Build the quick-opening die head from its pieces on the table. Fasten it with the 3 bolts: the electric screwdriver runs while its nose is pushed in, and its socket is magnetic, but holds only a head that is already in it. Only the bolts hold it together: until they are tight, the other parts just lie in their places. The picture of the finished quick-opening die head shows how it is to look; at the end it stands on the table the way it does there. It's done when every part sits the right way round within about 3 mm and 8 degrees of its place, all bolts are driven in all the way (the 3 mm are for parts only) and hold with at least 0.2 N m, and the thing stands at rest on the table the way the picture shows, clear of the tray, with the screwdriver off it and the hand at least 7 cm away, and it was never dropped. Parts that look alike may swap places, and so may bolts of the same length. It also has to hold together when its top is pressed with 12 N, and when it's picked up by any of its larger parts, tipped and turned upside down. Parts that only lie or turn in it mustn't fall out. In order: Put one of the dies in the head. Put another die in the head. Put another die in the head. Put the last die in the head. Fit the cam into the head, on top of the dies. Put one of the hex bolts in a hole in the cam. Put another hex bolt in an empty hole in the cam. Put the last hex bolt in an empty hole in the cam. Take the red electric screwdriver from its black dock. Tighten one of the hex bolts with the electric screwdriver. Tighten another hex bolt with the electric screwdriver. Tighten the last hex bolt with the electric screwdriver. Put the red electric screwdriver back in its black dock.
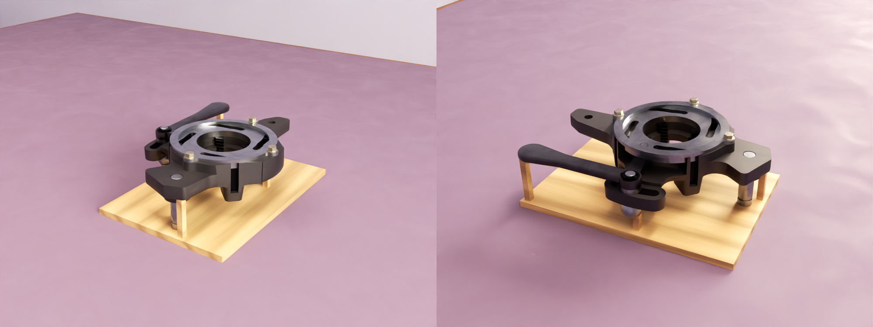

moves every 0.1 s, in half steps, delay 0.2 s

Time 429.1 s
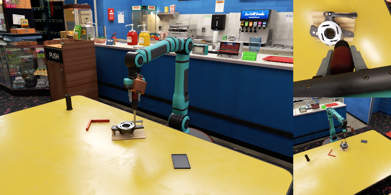C519 R482614560499600498592501539037

R494462493
R481466477
R465476453
R447488428
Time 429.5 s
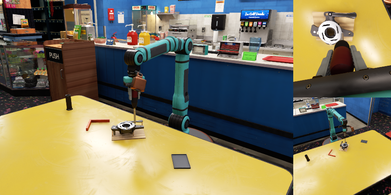C519 R482610560500600499592500539037

R443494424
R453500437
R469502459
R487500479
